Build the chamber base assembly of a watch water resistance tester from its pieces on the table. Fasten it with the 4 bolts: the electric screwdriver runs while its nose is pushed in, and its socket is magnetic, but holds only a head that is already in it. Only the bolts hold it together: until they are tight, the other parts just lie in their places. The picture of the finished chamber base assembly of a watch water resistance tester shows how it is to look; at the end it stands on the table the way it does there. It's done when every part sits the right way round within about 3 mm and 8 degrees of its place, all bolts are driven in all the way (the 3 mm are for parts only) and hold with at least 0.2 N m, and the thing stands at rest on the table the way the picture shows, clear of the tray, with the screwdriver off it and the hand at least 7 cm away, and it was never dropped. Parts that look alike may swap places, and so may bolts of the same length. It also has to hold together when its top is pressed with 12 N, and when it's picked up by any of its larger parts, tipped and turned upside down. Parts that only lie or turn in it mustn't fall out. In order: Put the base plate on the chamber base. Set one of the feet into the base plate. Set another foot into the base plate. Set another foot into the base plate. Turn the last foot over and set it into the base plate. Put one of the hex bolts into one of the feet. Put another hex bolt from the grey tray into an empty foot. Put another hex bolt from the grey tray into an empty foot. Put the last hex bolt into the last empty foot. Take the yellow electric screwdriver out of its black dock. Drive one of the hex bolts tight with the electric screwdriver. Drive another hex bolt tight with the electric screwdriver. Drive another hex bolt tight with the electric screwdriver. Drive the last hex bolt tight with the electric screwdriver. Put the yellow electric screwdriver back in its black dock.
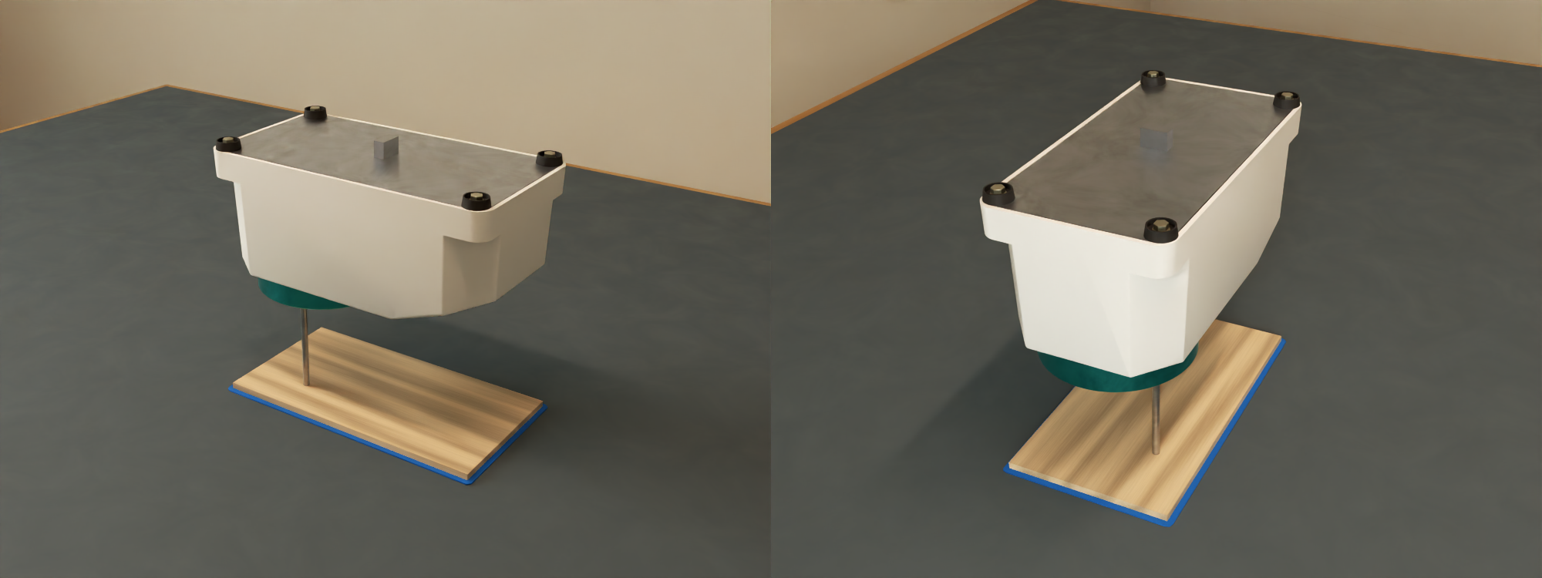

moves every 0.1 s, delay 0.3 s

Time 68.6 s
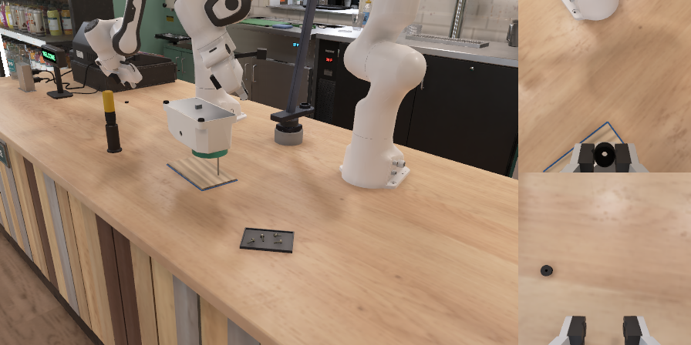C524 R368612711531587539580499440030e423476673 L490573541551586501500501400016e568470545

R485521529 L461501541
R490520518 L462502540501500500500
R494517508 L464505538
R497511502 L467508534
R498505500 L473512528
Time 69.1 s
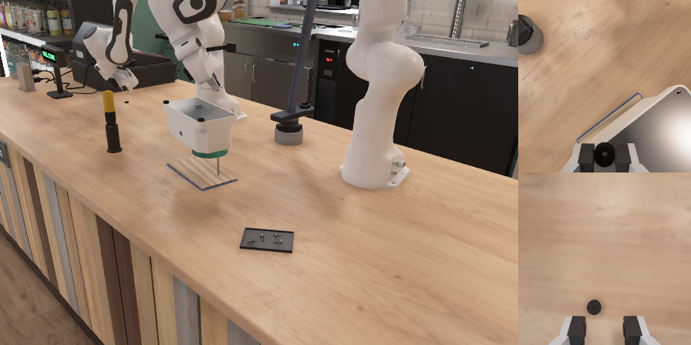C524 R360622729531587539578499438030e406486675 L470574562551586501500502400016e549476542

L480514520
L489513510500500500500
L496510504
hold
hold
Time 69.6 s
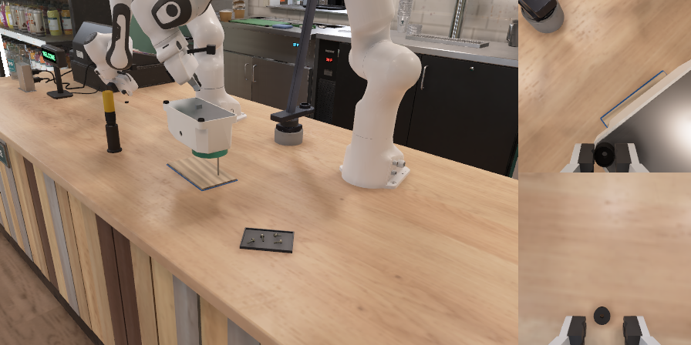C524 R359625729531587539579500438030e404488675 L458579575552586501500502400016e534485542

hold
hold
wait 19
R500502500 L500501500
R499506500 L500503499
R499510501 L501505499
